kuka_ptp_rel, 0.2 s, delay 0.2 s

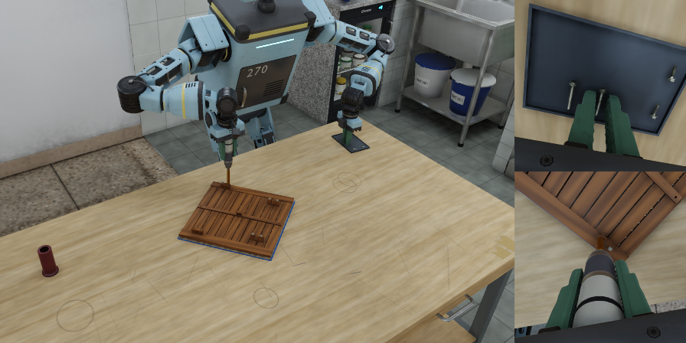R joints 70 75 -61 135 -104 90 57, 332 -322 164, 2 0 -100, 2 -100 0, 31. L joints 72 64 -91 127 -126 73 153, 306 280 15, 0 0 -100, 100 -10 0, 12. Torso joints 460. Base. Camera 1628 -1096 1143, -67 47 -57, 56 83 3

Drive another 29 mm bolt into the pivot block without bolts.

R: PTP_REL {A1 -0.20, A2 -0.25, A3 -0.15, A4 -0.31, A5 -0.35, A6 -0.14, A7 -0.09}
R: GRIP(1.4)
